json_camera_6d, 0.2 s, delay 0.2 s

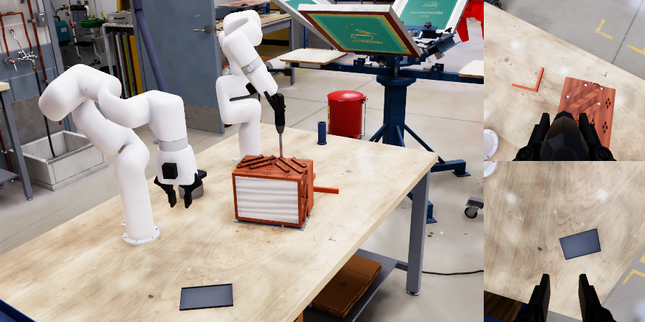R -168 100 1377, 6 92 39, 97 3 -23, 34. L 124 -190 1736, 55 79 27, -13 40 -91, 34. Camera 907, -7 -92 -39
{"right": {"position": [-0.168, 0.100, 1.377], "rotation": [0.227, -0.394, 0.891, 0.972, 0.033, -0.234], "gripper": 0.034}, "left": {"position": [0.124, -0.190, 1.736], "rotation": [0.822, -0.470, -0.321, -0.127, 0.399, -0.908], "gripper": 0.034}}

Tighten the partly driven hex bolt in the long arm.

{"right": {"position": [-0.168, 0.100, 1.377], "rotation": [0.227, -0.394, 0.891, 0.972, 0.033, -0.234], "gripper": 0.034}, "left": {"position": [0.134, -0.203, 1.701], "rotation": [0.808, -0.449, -0.381, -0.201, 0.397, -0.895], "gripper": 0.000}}
